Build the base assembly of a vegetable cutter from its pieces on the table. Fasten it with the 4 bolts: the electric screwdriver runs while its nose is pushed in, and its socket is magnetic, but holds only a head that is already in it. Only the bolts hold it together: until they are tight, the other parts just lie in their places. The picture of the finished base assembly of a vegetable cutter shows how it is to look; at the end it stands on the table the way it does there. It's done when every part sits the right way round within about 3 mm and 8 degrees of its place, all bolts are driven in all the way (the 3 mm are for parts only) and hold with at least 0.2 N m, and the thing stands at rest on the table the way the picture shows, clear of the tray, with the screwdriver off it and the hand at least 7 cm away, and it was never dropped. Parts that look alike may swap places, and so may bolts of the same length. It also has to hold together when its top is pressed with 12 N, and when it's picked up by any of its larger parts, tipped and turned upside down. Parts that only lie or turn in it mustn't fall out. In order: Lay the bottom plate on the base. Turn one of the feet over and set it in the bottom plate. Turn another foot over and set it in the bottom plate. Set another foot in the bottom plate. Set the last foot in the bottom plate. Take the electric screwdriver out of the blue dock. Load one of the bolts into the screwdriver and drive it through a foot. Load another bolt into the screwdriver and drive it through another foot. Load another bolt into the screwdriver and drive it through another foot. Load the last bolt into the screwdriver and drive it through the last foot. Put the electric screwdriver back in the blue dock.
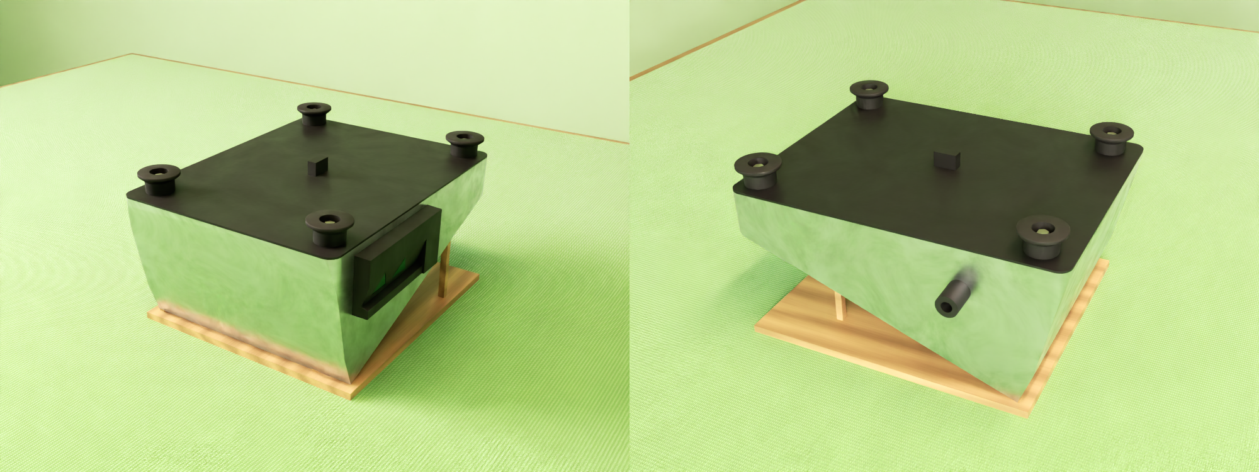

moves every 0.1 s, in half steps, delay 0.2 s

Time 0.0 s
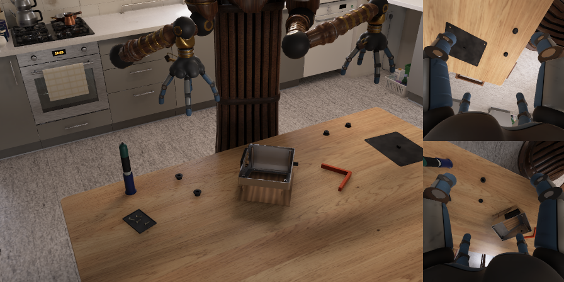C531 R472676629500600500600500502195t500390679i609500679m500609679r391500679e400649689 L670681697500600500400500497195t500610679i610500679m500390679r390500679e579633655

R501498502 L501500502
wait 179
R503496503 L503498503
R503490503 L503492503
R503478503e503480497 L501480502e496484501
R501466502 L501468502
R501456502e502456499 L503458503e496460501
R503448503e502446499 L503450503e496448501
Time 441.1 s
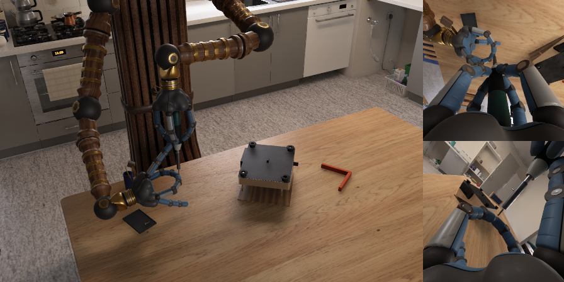C531 R463722564590486542542501409000t500493662i636500666m500507662r364500665e373678621 L462683568501599487509513599023t500522678i515496677m493479677r471507677e542620644

Rr500500499 L502496509496488499500t505479487
Rr499500499 L504496509496488499500t505479487
Rr500500499 L504494509499490498500t505479487
Ri501500500 L504494509499490498500t505479487e499494498
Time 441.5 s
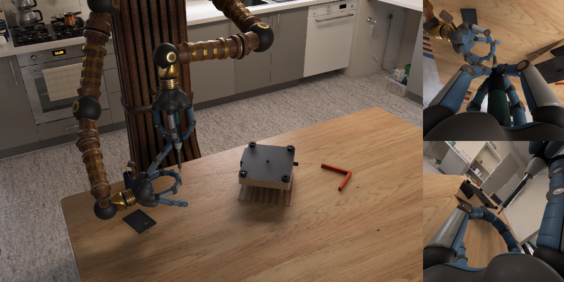C531 R463722564590486542542501409000t500493662i635500666m500507662r364500666e373678621 L462683569504599485501515599023t500522678i515496677m493479677r471507677e542621644

L502494509496490499500t505479487
L502494509496492499500t505479487
Lt505479487
L501496504500498500500t505479487
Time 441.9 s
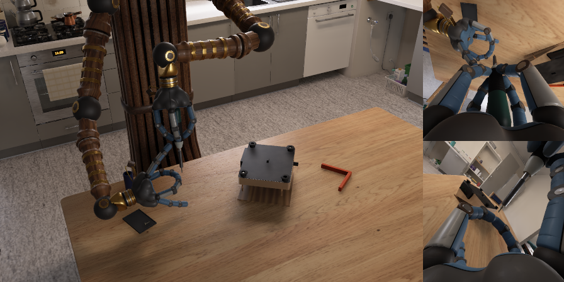C531 R463722564590486542542501409000t500493662i637500665m500507662r364500665e372678621 L463683570506598484494517598023t500522678i515496677m493479677r471507677e542620644

Lt505479487
Lt505479487
L501496504t505479487
Lt505479487
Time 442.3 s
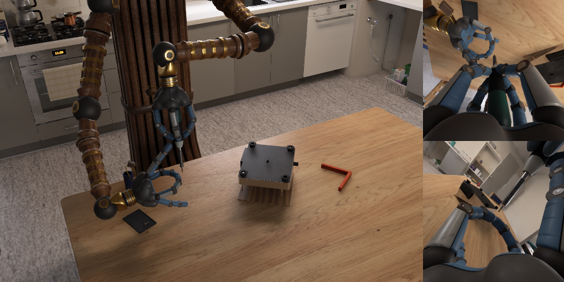C531 R463722564590486542542501409000t500493662i637500665m500507662r364500665e372678621 L463683570507598483491518598023t500522678i515496677m493479677r471507677e542621644

Lt505479487
Lt505479487
Lt505479487
Lt505479487
Lt505479487
Lt505479487
Lt505479487
Lt505479487
Lt505479487
Lt505479487
Lt505479487
Lt505479487
Lt505479487
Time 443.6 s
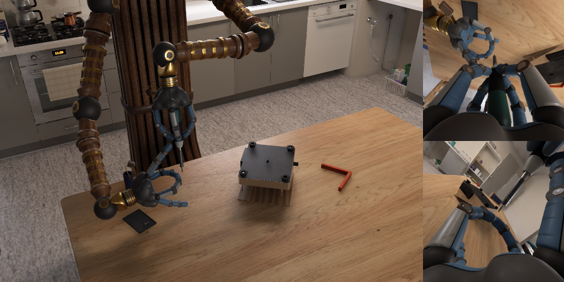C531 R463722564590486542542501409000t500493662i637500665m500507662r364500665e372678621 L463683570507598483491518598023t500522678i515496677m493479677r471507677e542621644

Lt505479487
Lt505479487r540490471
Lt505479487
Lt505479487
Lt505479487
Lt505479487
Lt505479487
Lt505479487
Lt505479487
Lt505479487
Lt505479487
Lt505479487
Lt505479487
Lt505479487
Lt505479487
Lt505479487
Lt505479487
Lt505479487
Lt505479487
Lt505479487
Lt505479487
Lt505479487
Lt505479487
Lt505479487
Lt505479487
Lt505479487
Lt505479487
Lt505479487
Lt505479487
Lt505479487r540491472
Lt505479487
R495498503m499500500r499500500 L504496509t505479487
R481498495t500496500i503500497m500503500r496500498 L513496520t505479487
R468498489t500492501i507500494m500508501r494500495e505476472 L525496530t505479487
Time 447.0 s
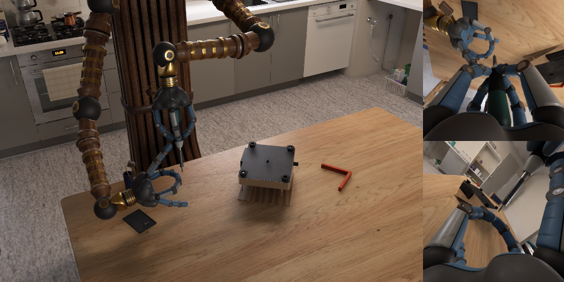C531 R463722564590486542542501409000t500493662i637500665m500507662r364500665e372678621 L463683570507598483491518598023t500522678i515496677m493479677r472507677e542621644

R458498487503500505500t500490501i509500493m500510501r492500494 L540496529500498500500t505479487
R456498486507502512500 L551496524502496501500t505479487e539502523
R467500491509502519500 L567498514504492501500t505479487
R480504497514502525500 L580498503506490502500t505479487
